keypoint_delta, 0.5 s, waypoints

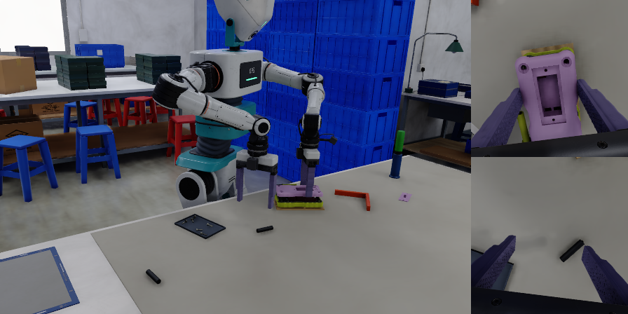R 80 553 1249, 0 100 0, 89 0 -46, 102. L 281 576 1421, 1 100 1, 5 1 -100, 83. Base. Camera 1401, 1 31 95, 100 -3 0

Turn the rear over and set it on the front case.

R500500500500500500500500500 L500505497499500508500501488 B500500500
